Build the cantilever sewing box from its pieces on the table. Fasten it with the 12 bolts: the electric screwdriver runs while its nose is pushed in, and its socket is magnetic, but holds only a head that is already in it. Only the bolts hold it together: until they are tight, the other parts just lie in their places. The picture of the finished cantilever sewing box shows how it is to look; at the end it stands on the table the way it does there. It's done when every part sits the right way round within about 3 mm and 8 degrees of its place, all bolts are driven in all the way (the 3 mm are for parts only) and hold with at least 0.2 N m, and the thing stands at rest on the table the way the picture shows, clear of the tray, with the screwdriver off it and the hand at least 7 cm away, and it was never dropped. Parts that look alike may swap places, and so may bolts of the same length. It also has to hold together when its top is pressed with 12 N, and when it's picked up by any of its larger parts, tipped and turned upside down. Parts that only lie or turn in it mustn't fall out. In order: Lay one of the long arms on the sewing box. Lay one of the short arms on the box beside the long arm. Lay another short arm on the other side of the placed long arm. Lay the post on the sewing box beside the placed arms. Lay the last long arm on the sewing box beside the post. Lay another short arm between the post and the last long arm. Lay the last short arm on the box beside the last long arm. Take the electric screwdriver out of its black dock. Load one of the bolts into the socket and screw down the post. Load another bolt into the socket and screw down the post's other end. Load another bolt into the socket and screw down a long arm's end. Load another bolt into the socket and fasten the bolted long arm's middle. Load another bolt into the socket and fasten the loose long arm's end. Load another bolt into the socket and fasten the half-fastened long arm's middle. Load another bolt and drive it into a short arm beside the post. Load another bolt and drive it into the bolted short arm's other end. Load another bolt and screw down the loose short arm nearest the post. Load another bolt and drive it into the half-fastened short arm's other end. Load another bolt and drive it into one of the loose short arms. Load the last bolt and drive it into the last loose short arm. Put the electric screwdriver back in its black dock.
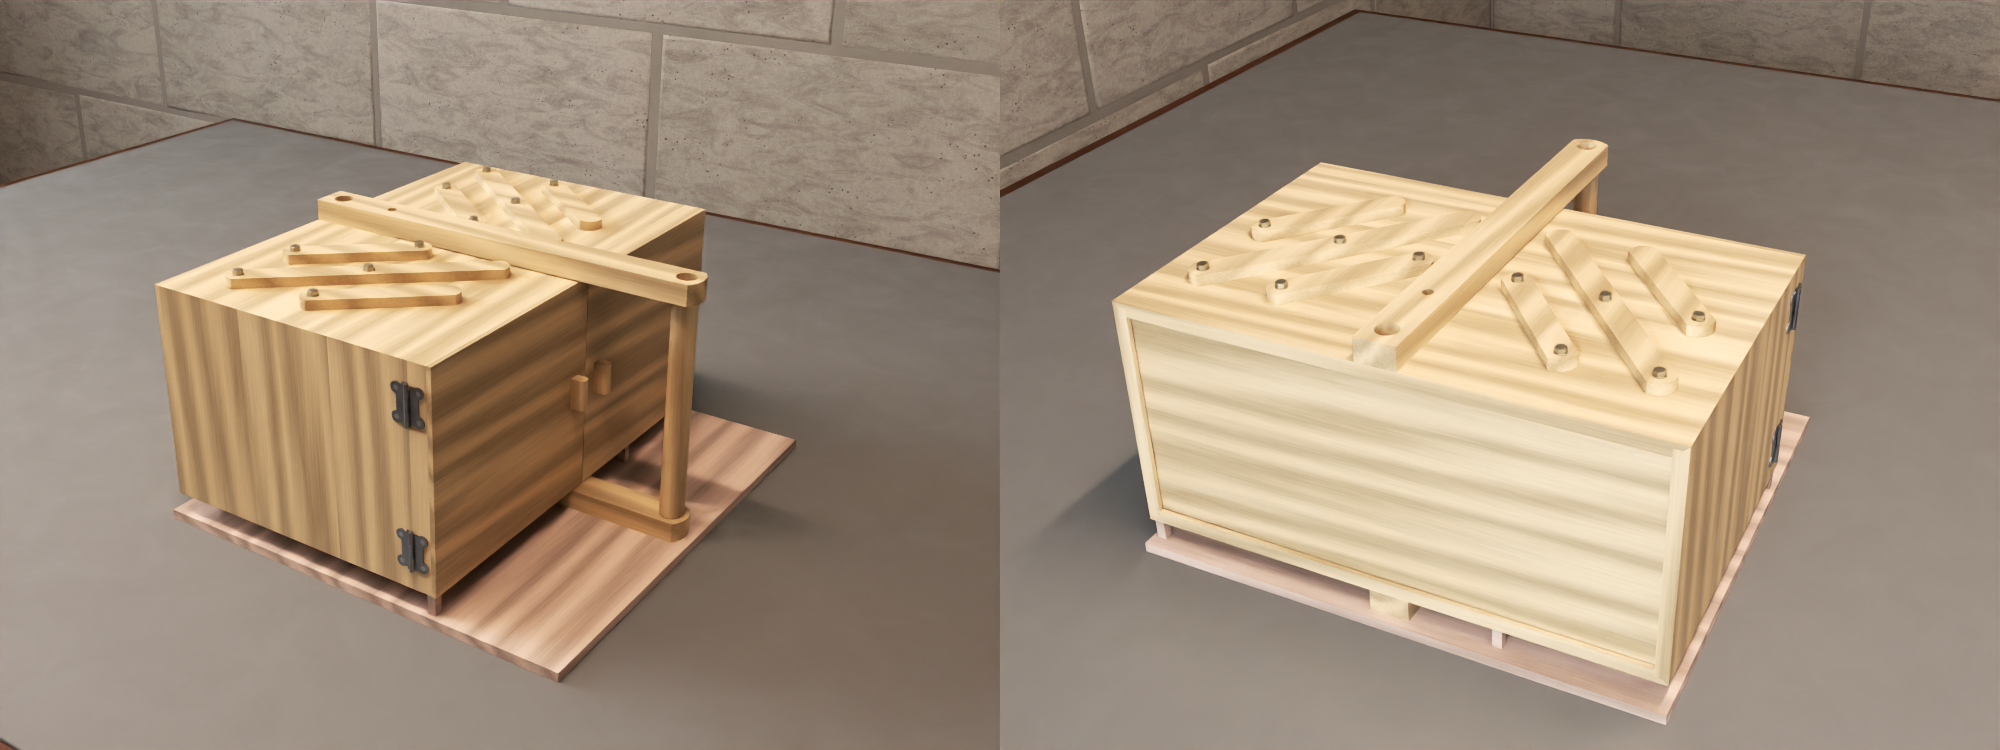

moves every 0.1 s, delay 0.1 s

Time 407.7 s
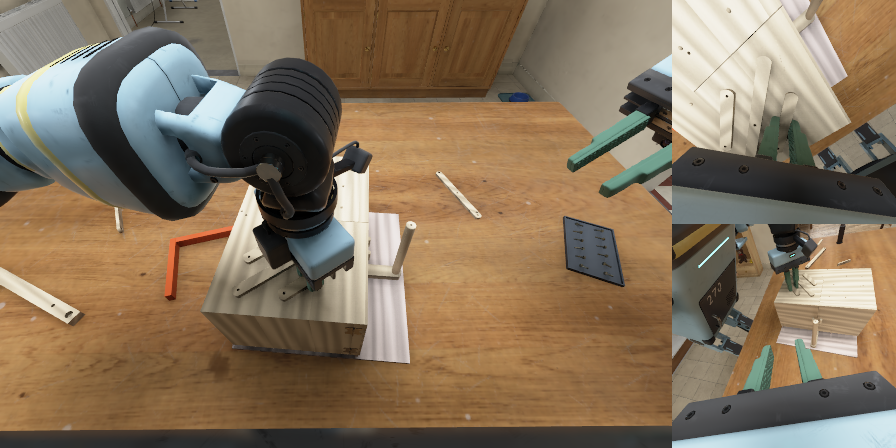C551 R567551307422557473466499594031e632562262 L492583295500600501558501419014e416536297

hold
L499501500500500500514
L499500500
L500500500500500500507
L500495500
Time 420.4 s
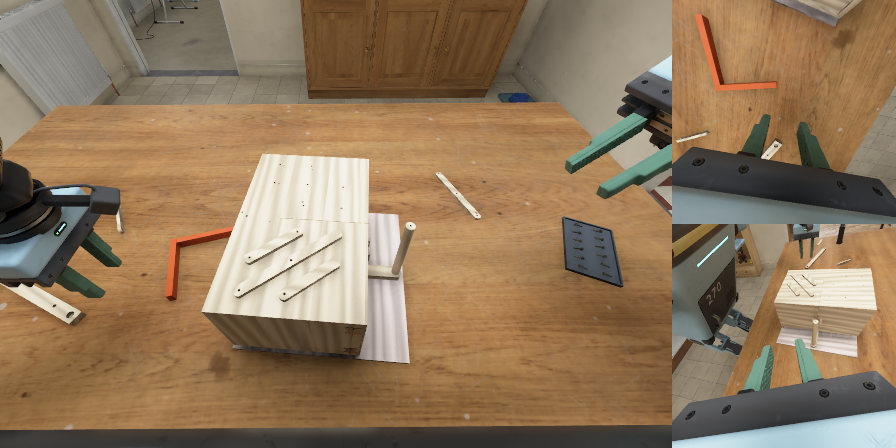C551 R567551308422557473467499594031e632563262 L415593300500600500499500400038e360544246

L454519504500511500500
L455518503501511501500
L455517503501511501500
L455518503500511500500
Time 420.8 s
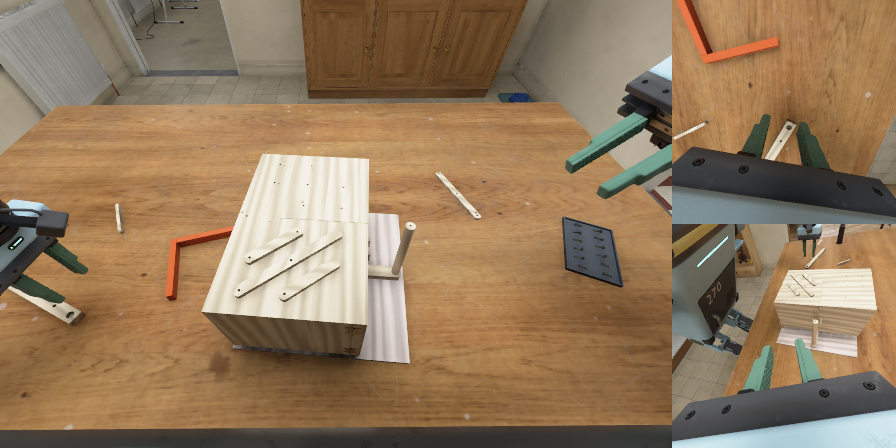C551 R567551308422557473467499594031e632562262 L396601301501600500482500402038e357544234

L457518503500511500500
L459518504500510500500
L464518504500509501500
L475519503500506501500
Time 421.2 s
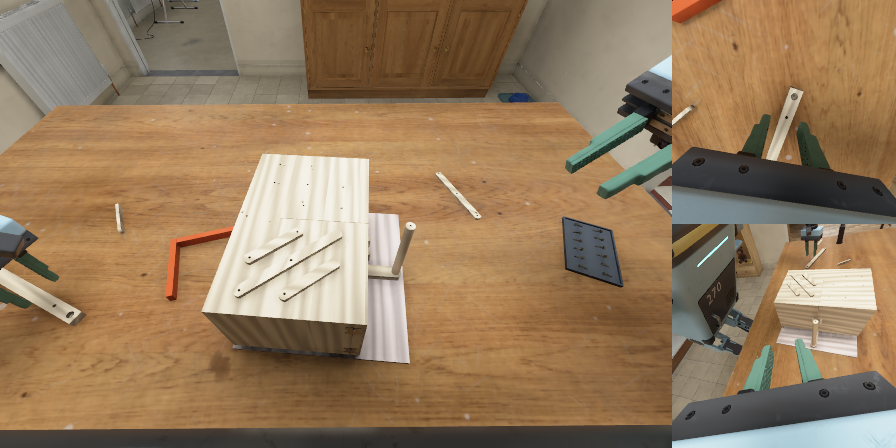C551 R567551308422557473466499594031e632562262 L377608302501600500467500406038e356543229

L486518502501504500500
L494513501
L499508501
hold
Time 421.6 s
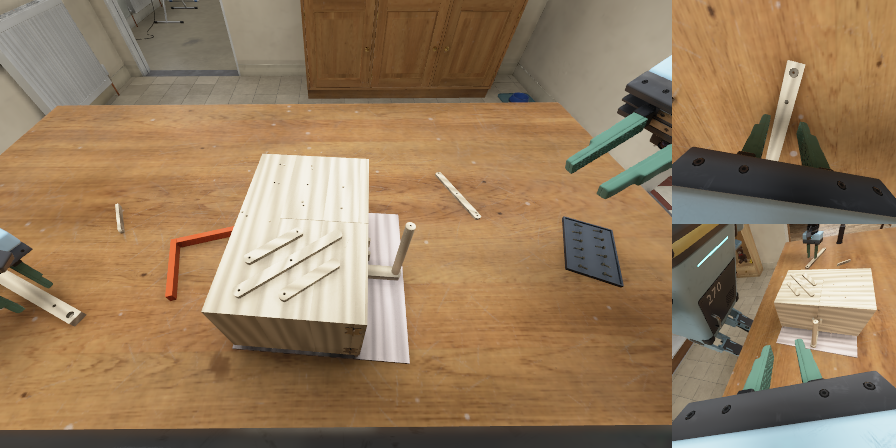C551 R567551308422557473466499594031e632562262 L369616303501600500460501408038e356544228

hold
hold
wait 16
L500501500
L500506500
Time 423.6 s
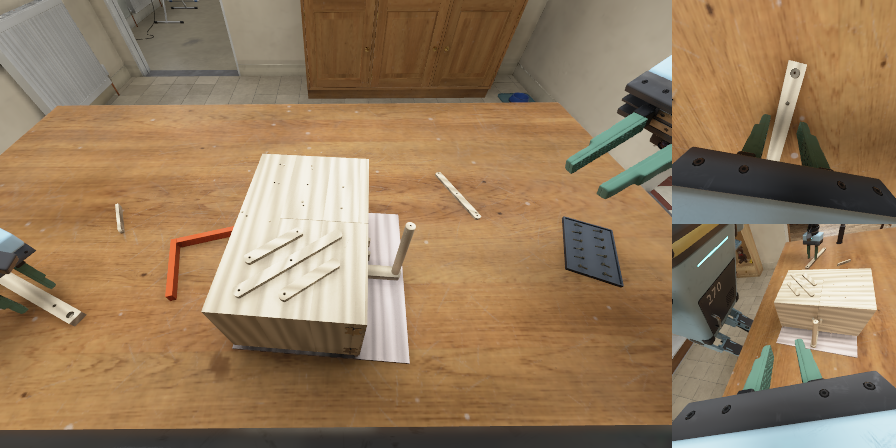C551 R567551308422557473466499594031e632563262 L369616303501600501461501408038e356544229

L499511500499500500500
L499511500
L500509501
L501506501
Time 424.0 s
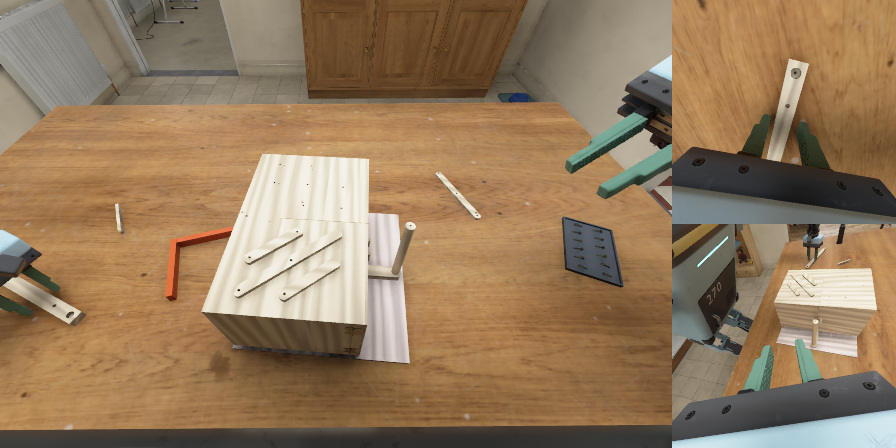C551 R567551308422557473466499594031e632562262 L369620303501600500461500408038e356545230

L500505500
hold
hold
L500500500500500500462
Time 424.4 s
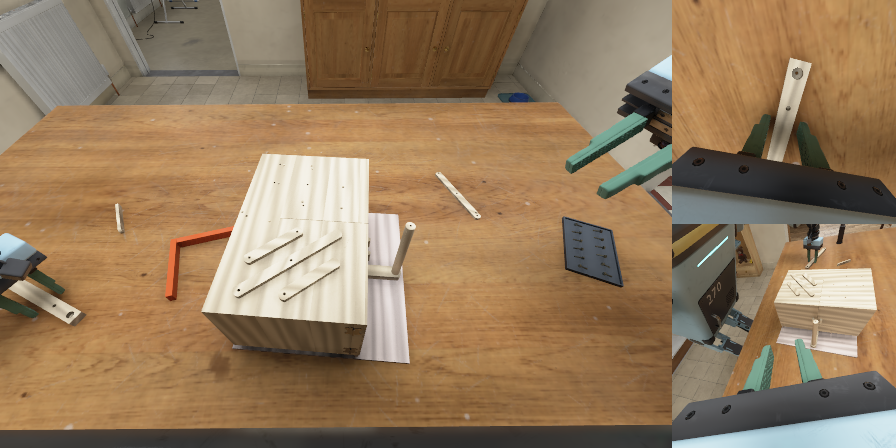C551 R567551308422557473466499594031e632562262 L369622303501600500461500408038e356546230

hold
hold
hold
hold
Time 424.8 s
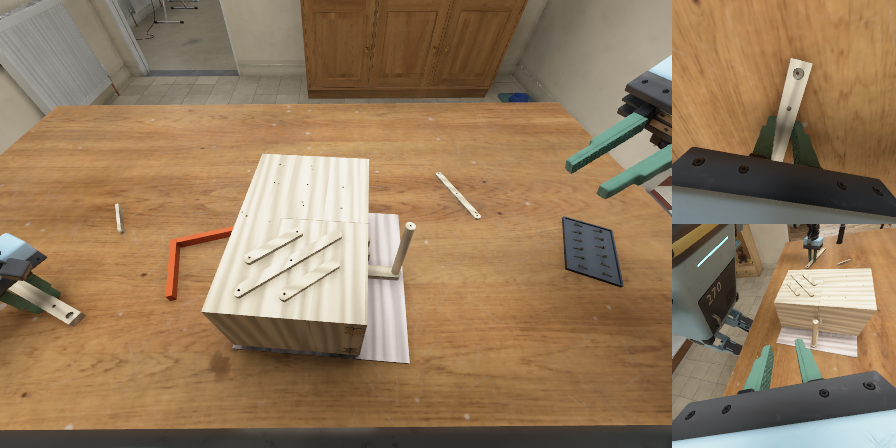C551 R567551308422557473466499594031e632562262 L369622303500600500461500408022e356546230

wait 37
L501498500
L501494500
L502488500500499500500
L504481500500498500500
L510476501500495500500
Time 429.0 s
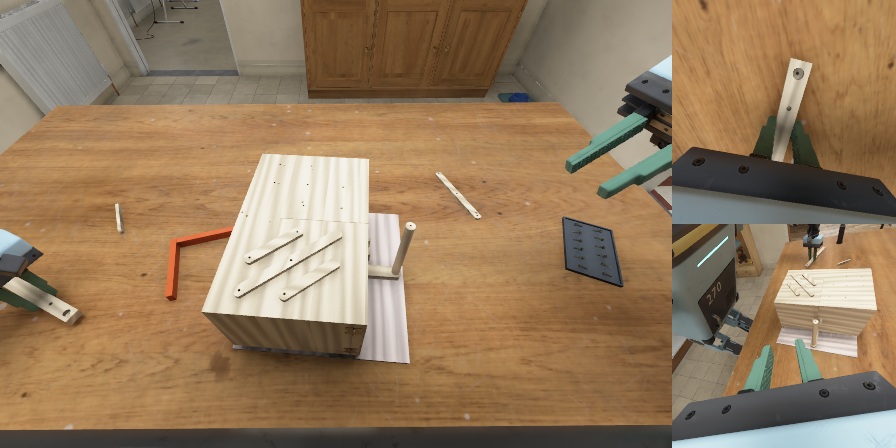C551 R567551308422557473466499594031e632562262 L370619303501600500462500408022e356545230

L520474502500491501500
L530475503500487501500
L538476505500484500500
L542477506500482500500e503498518
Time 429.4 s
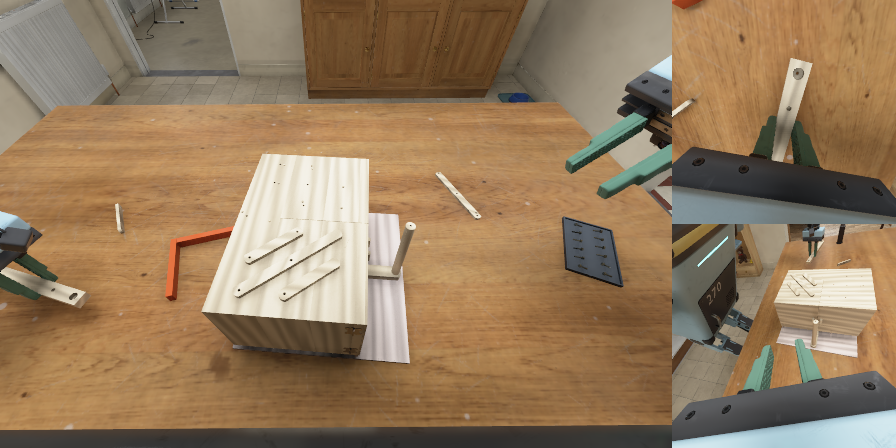C551 R567551308422557473466499594031e632562262 L380608305500600500476500403022e356544231

L543477506500481500500
L544476506500481500500
L544476505500481499500
L544474505500481500500
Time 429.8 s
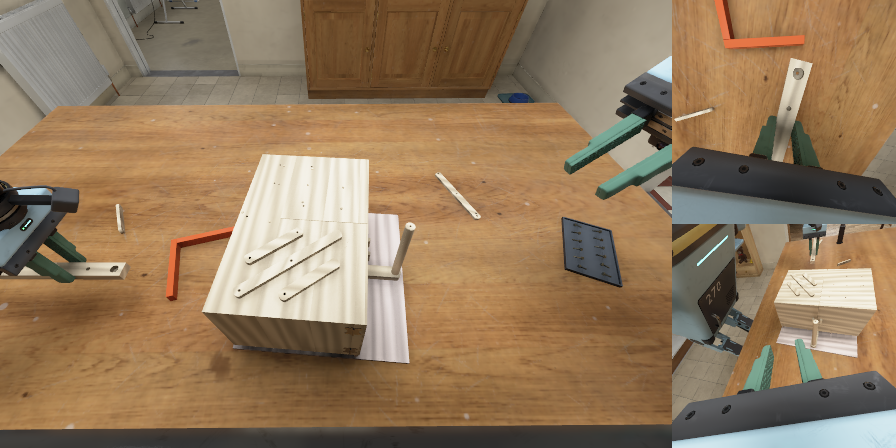C551 R567552308422557473466499594031e632563262 L398598307500600500504500400022e358544240

L543475504500482500500e511495530
L543476504500482500500
L542476504500481500500
L542476504500481500500
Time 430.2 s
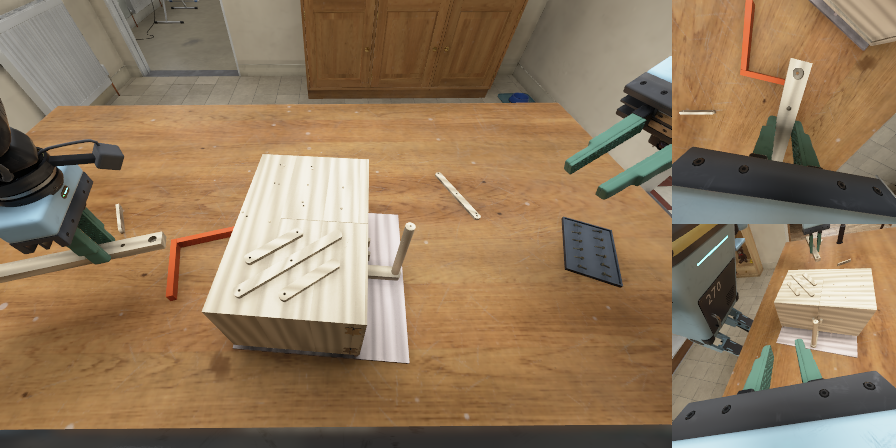C551 R567552308422557473466499594031e632563262 L417587309499600501531501405022e363543253

L542477505500481500500
L540480505500481500500
L535483505500481500500e521490527
Re500501501 L528487505500481500500
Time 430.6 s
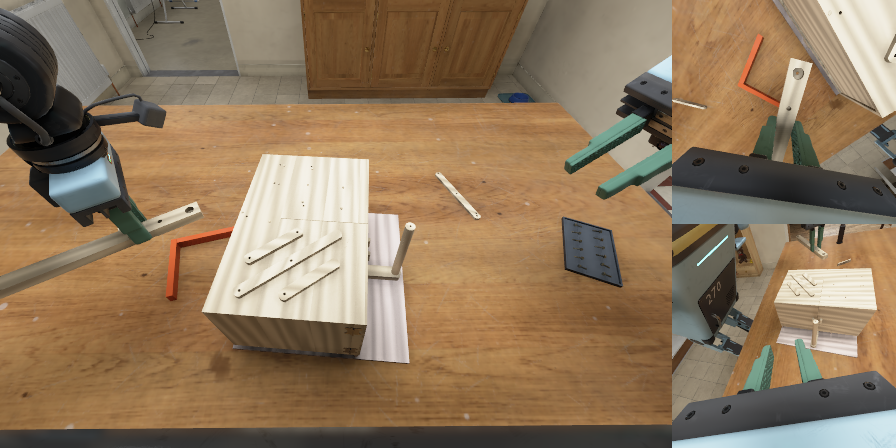C551 R567552308422557473466499594031e632563262 L434578311499600500557501418022e372541268

L520493505501481500500e513494515
L514499503500481500500
L512497503501481499500
L512501502500481499500
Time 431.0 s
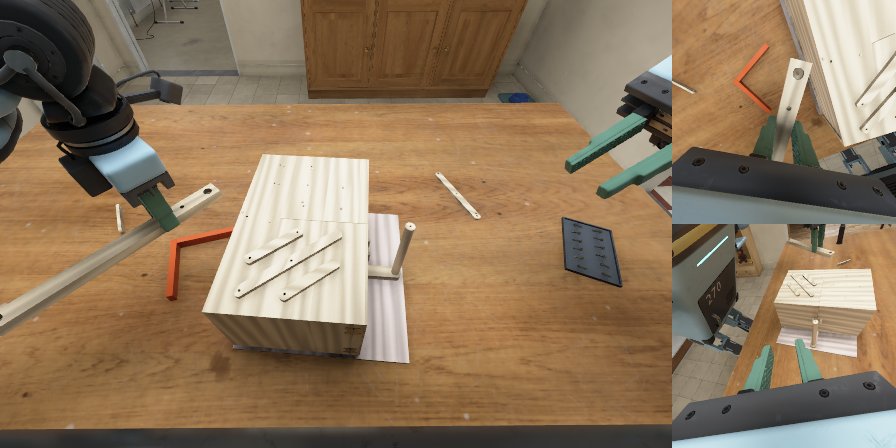C551 R567552308422557473466499594031e632563262 L442575312499600500578501437022e378538275

L512500503500481500500
L512499503500482500500
L512499502500482500500
L512499502500481500500
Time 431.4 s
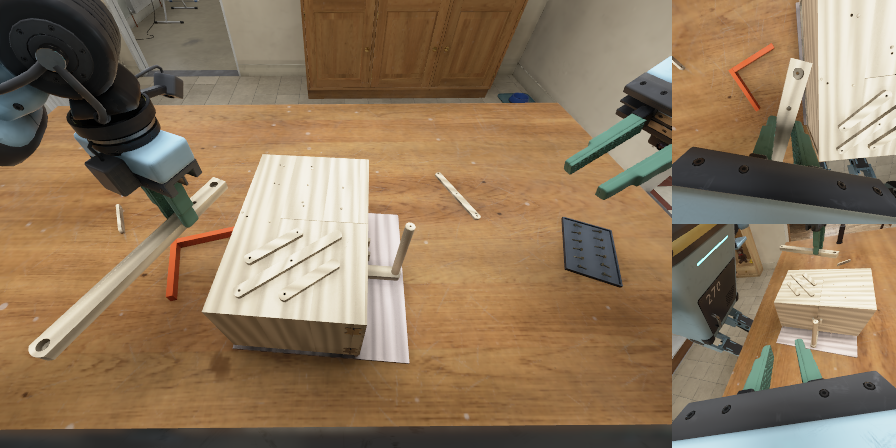C551 R567552308422557473466499594031e632563262 L447575313499600501592501461022e381538278

L512500502500481500500e509495507
Re499502502 L512500503500481500500
L512500503500481500500
L512501502500482500500e509497507
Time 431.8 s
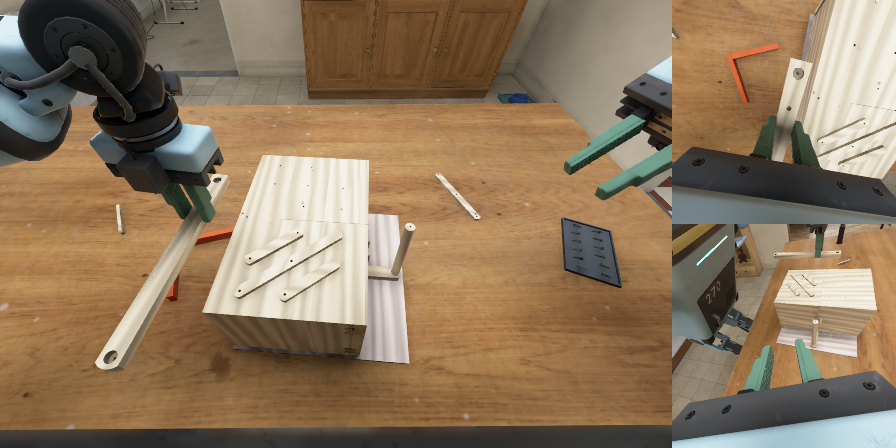C551 R567552308422557473466499594031e632562262 L453575314499600500599501489022e385536282

L512498503501482500500
L512500502500481500500
L512500502500481500500
L512500502500481500500
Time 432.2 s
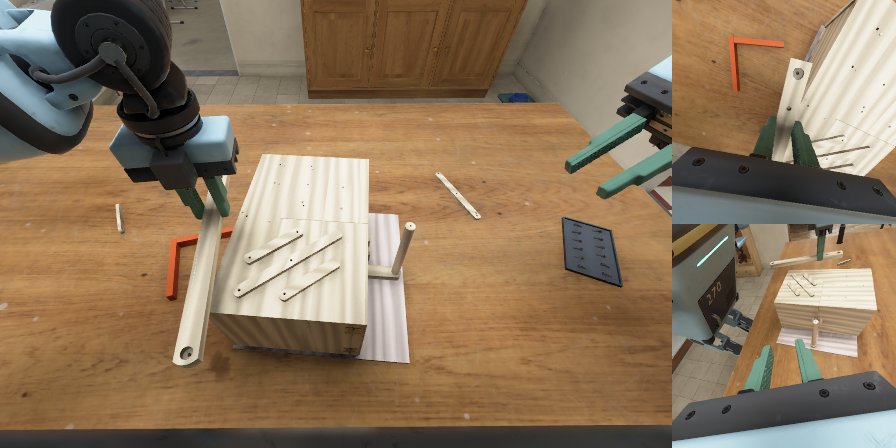C551 R567551308422557473466499594031e632563262 L458575315499600500598501517022e389535285

L512500502500482499500
L512500502500482499500
L512499503500481500500
L511499503500481500500
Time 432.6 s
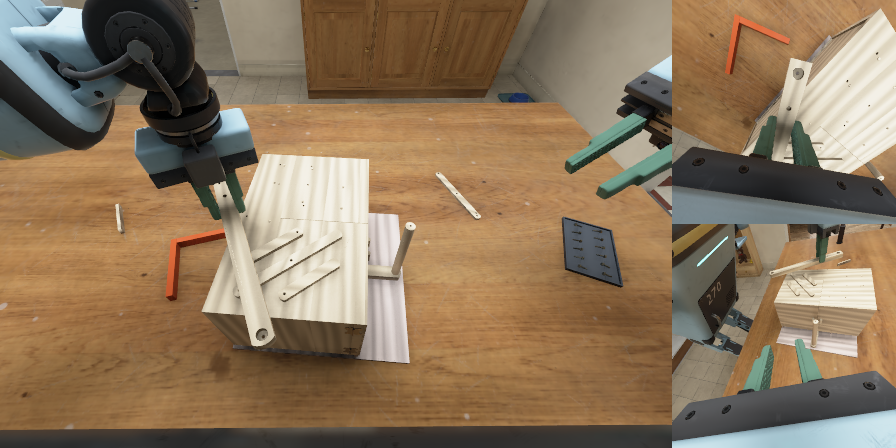C551 R567551308422557473466499594031e632563262 L463575316499600500590501544022e393535287

L511500503500481500500
L511500503500482500500
L512500503500482500500
L512500502500481500500
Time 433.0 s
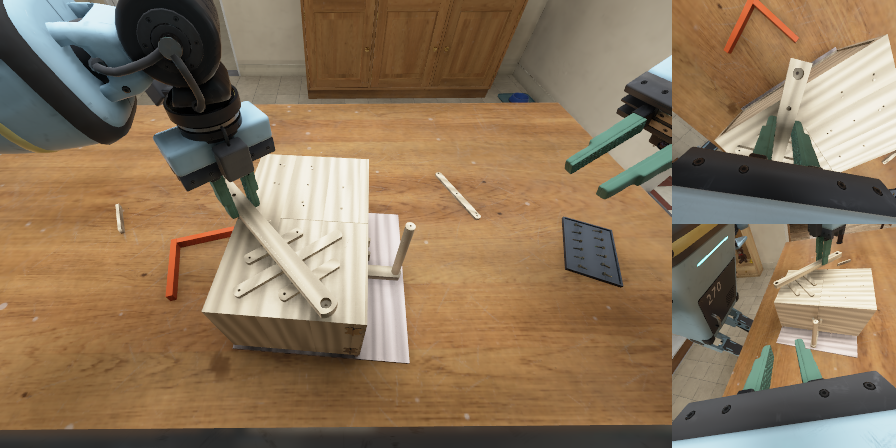C551 R567551308422557473466499594031e632563262 L468574317499600500574501567022e398534290

L512500502500481500500e510495505
Re500500501 L513500502500481500500
L513500502500482499500
L513499503501482499500
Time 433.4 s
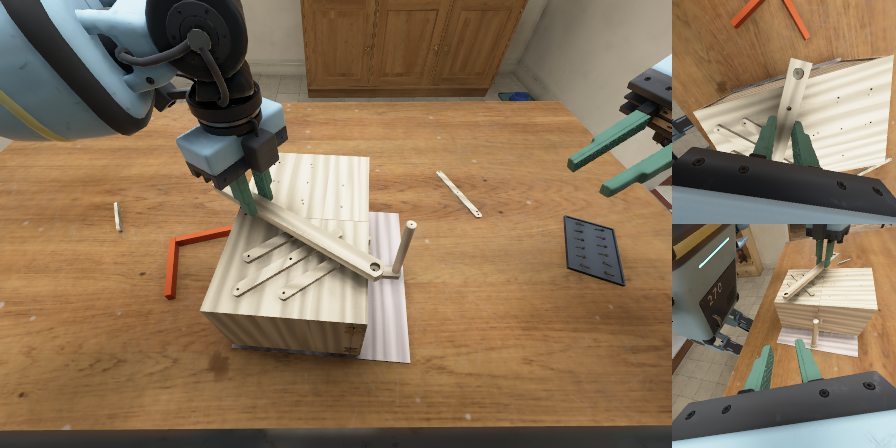C551 R567550307423557473466499594031e632562262 L473574317499600499555501584022e402531292

L512502502500481500500
L512499503500481500500
L511499503500482500500
L510501502500484500500
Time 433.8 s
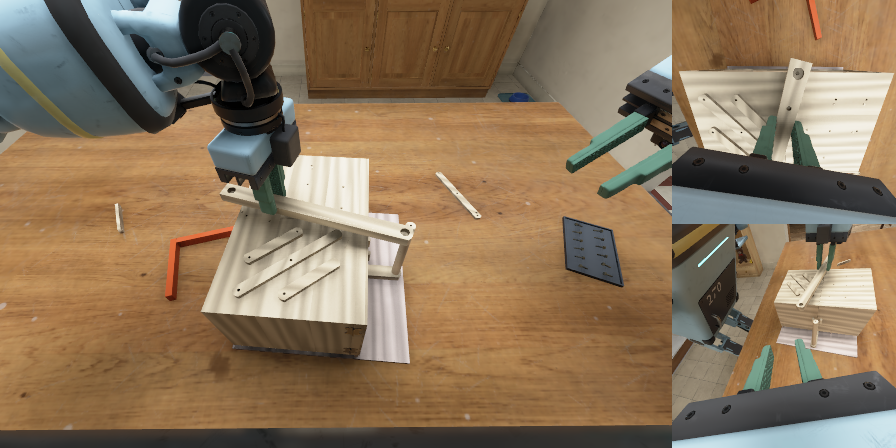C551 R567551308422557473466499594031e632562262 L479574319499600500526500597022e407531294

L508505501500486499500
L506509501500490499500
L503512500500495500500
L501511500500498500500
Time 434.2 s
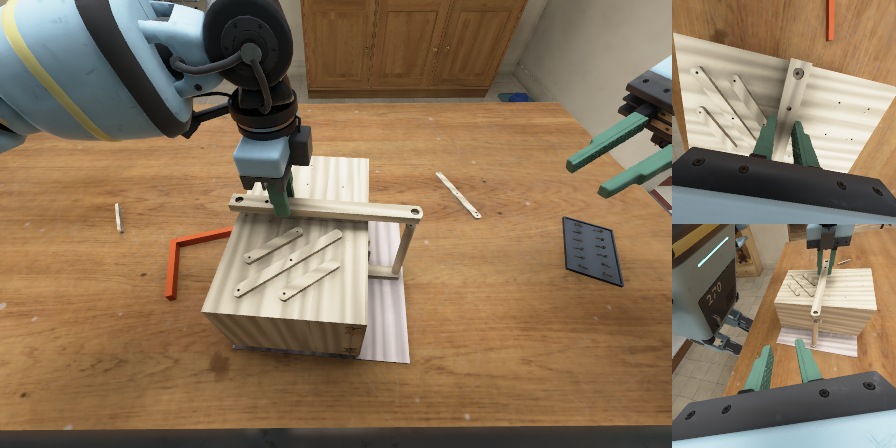C551 R567551308422557473466499594031e632562262 L483577320500600500508500600022e410531295

L500508500
hold
hold
L500500500
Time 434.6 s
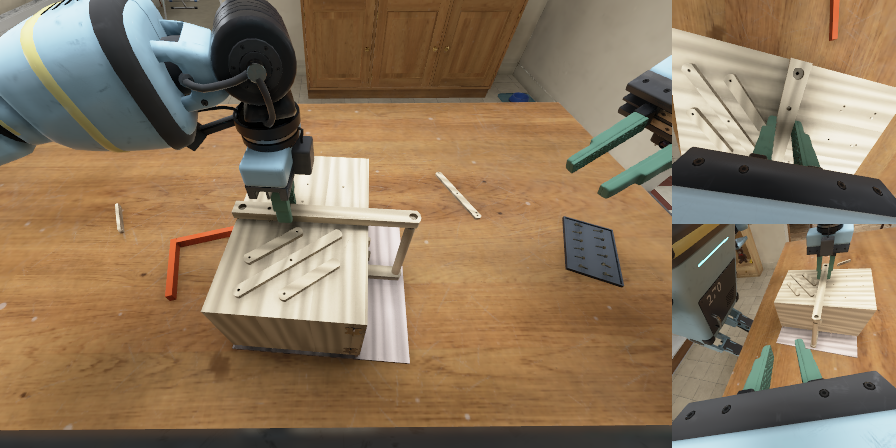C551 R567551308422557473466499594031e632562262 L483580320500600500507500600022e410533295

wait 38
L500501500
L500502500
L500503500
hold
L500501500
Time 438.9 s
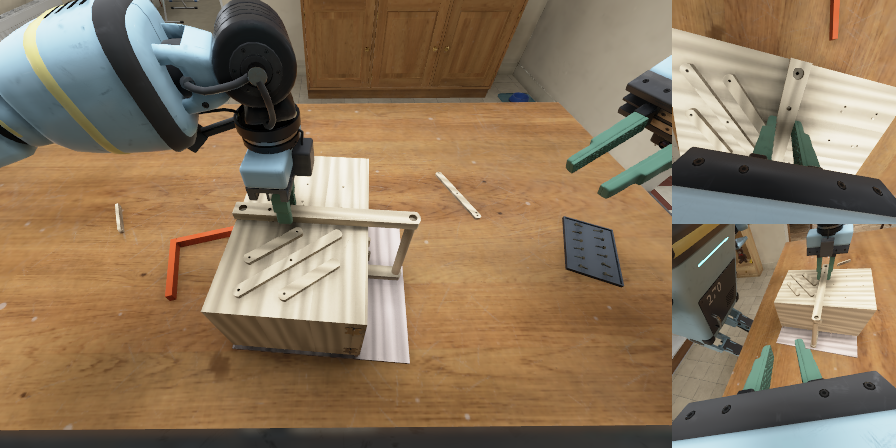C551 R567551308422557473466499594031e632562262 L483581320500600500507500600022e410534295

hold
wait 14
L501500500
hold
hold
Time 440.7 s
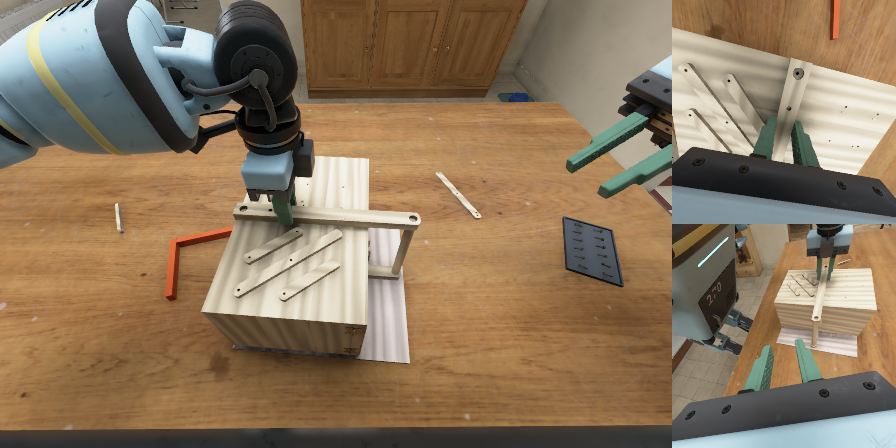C551 R567551308422557473466499594031e632562262 L483581320500600500507500600022e410534295

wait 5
L500502501
L500503501
L500503500
L500503500
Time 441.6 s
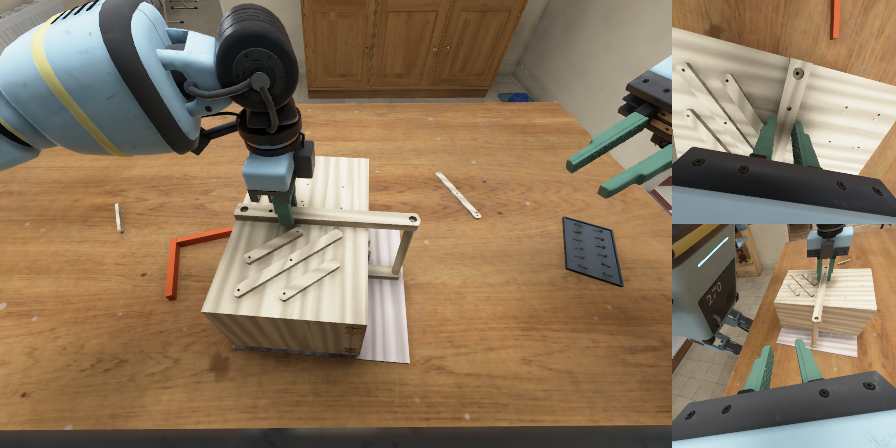C551 R567551308422557473466499594031e632562262 L483582320500600500507500600022e410534296

L500503500
hold
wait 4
Le501510501
hold
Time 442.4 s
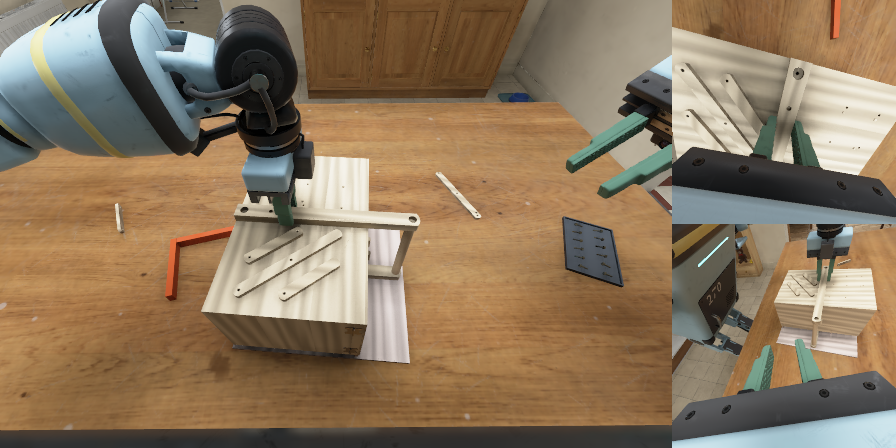C551 R567551308422557473466499594031e632562262 L483582320500600500507500600022e410534296

hold
L500502500
hold
hold
L500502500500500500514
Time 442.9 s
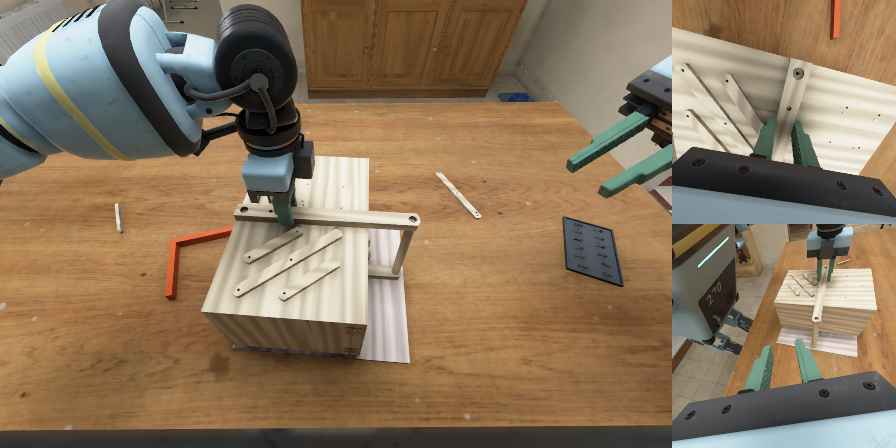C551 R567551308422557473466499594031e632562262 L483582320500600500507500600022e410536296

L500501500
L500499500
L500494500500501500493
L500487499
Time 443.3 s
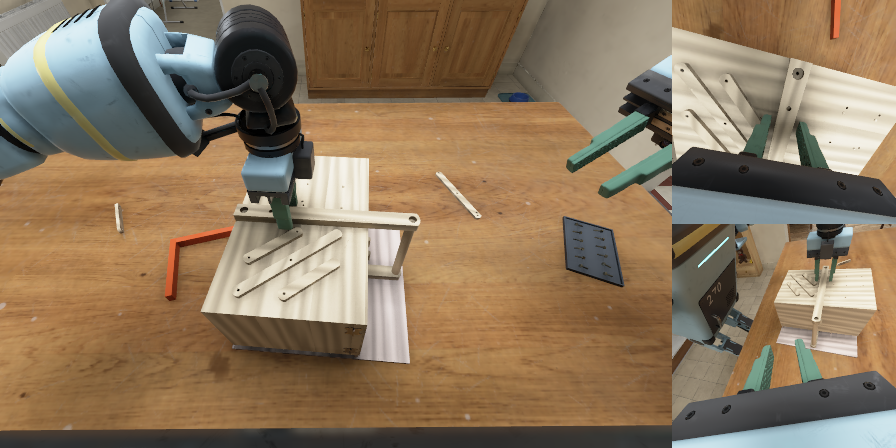C551 R567551308422557473466499594031e632562262 L483581320500600500507500600036e410536296

L499481499500500500500
L499477500
L500479500
L501485500e502486499
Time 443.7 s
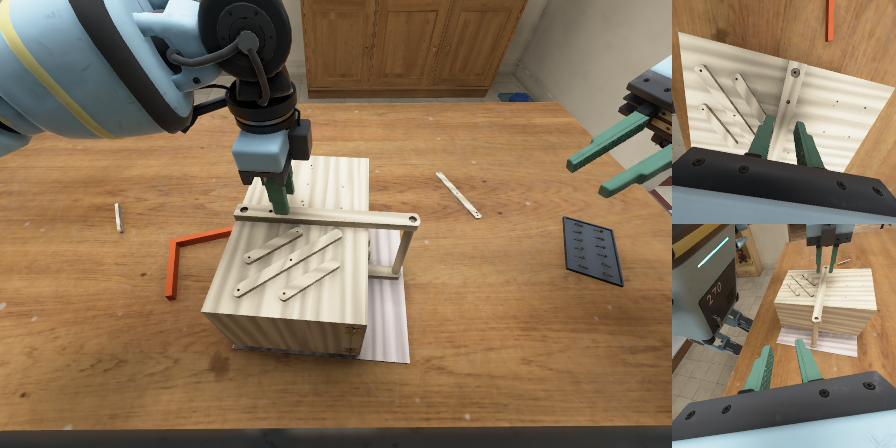C551 R567551308422557473466499594031e632562262 L483573320500600500508500600029e410533295

L501492500
hold
L500501500
hold
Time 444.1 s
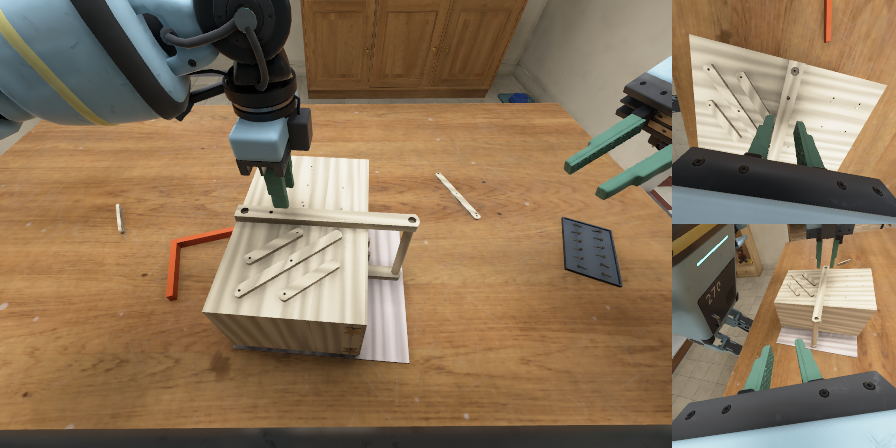C551 R567552308422557473466499594031e632563262 L483571320500600500508500600029e411530295

hold
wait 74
B505504500
B515511500
B527520500
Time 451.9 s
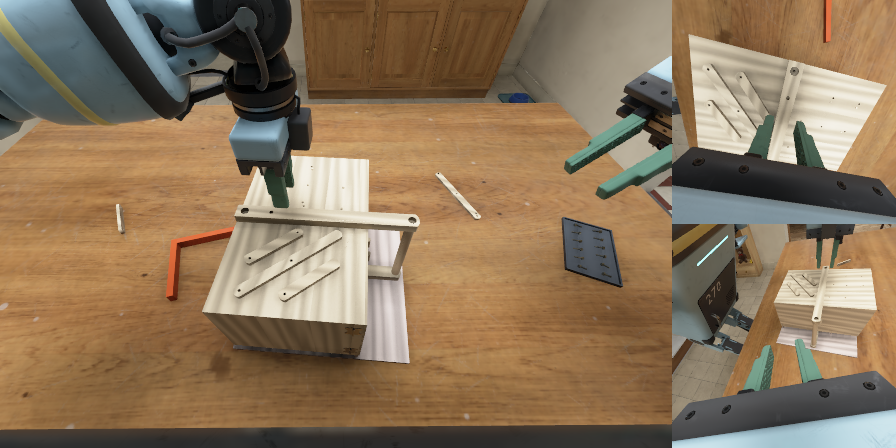C551 R567552308422557473466499594031e632563263 L483571320500600500508500600029e410530296

B535526500
B539530500
B539530500
B535526500
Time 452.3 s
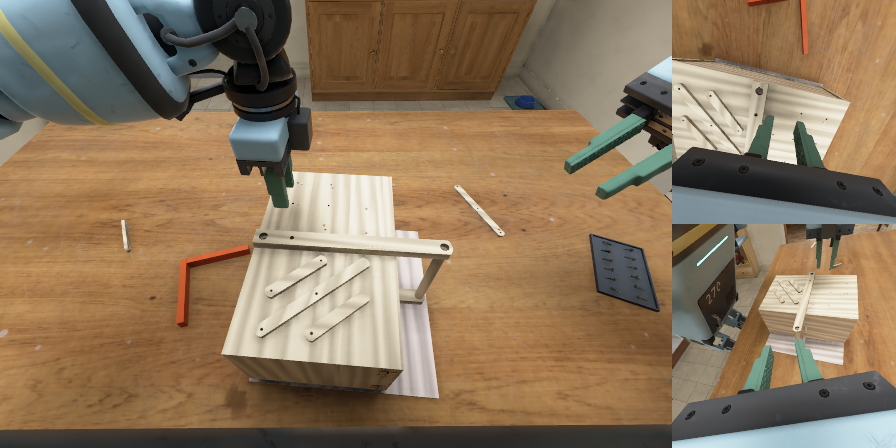C551 R567552308422557473466499594031e632563262 L483571320500600500508500600029e411530295

B528520500
B517512500
hold
hold
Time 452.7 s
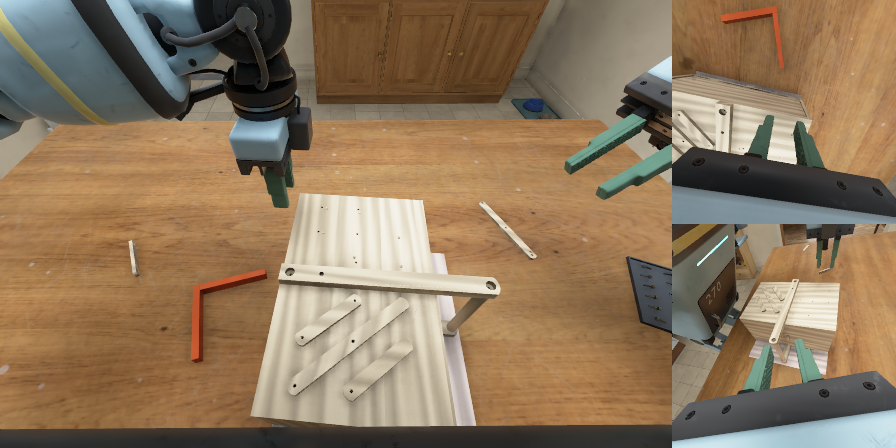C552 R567552308423557473466500594031e633562261 L483571320500600500508500600029e411530294

hold
hold
hold
hold
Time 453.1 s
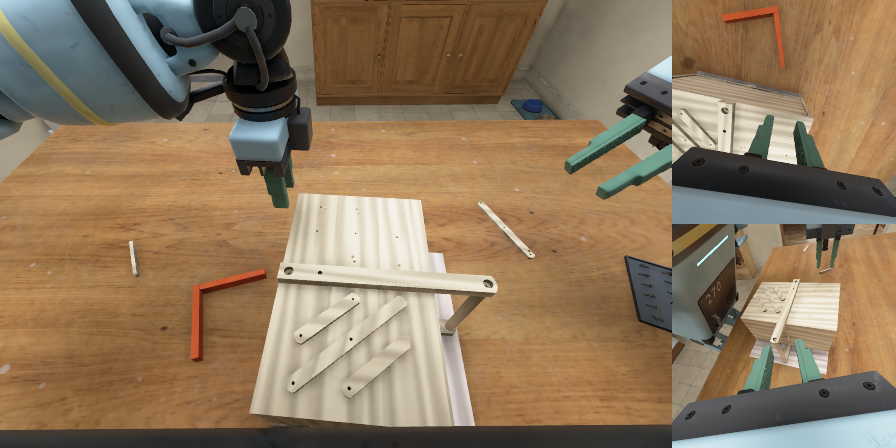C551 R567552308422557473466499594031e632563262 L483571320500600500508500600029e411530296

hold
hold
hold
hold
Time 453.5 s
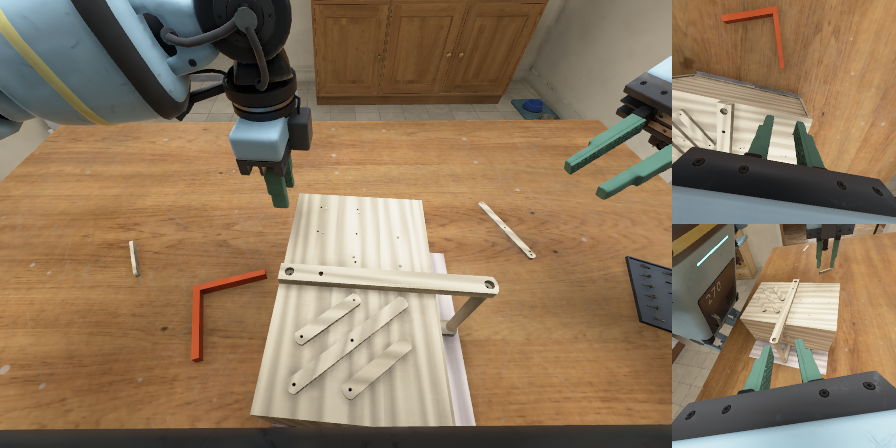C551 R567552308422557473466499594031e632563262 L483571320500600500508500600029e411530296

hold
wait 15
R501502501501498500500
R502505502502496499500
R505511504504493498500e498499504
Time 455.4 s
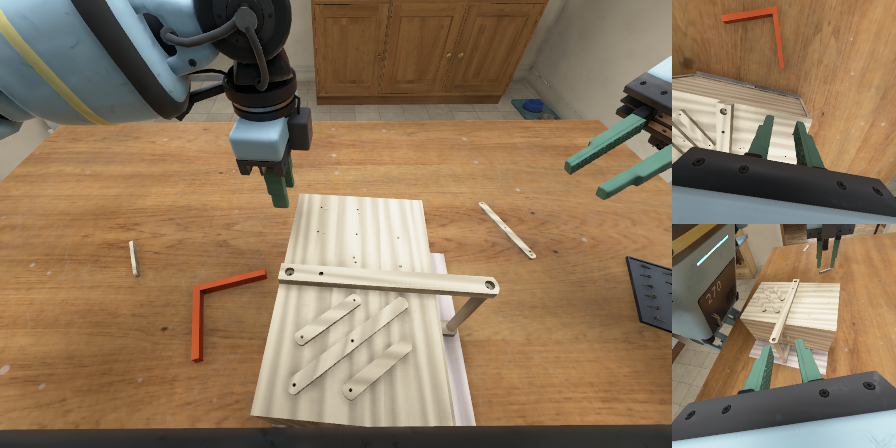C551 R567552308422557473466499594031e632563262 L483571320500600500508500600029e411530295

R508517507507490496500e498495505
R509519509509488496500e498493507
R509521510510486496500e497492508
R510521510509485495500e496493508
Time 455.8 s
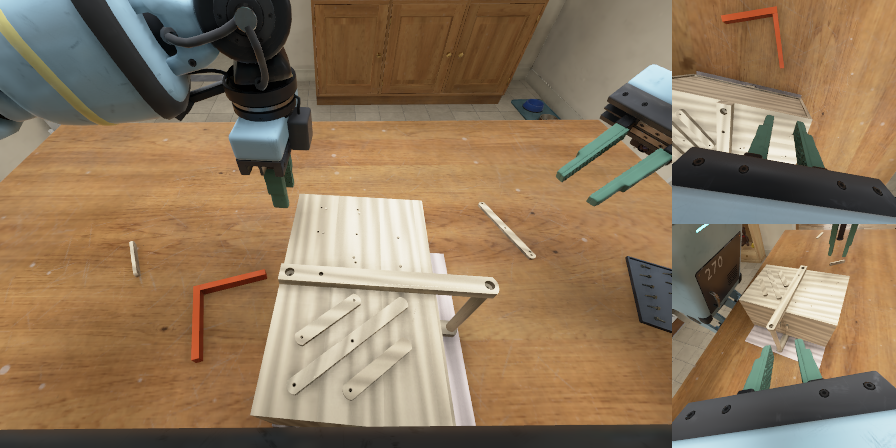C551 R570558311429563468453492588031e631561265 L483571320500600500508500600029e411530295

R511520510510485495500e496492508
R510521511510486495500e497493507
R510522511510486495500e497492506
R511522511510486495500e497492506
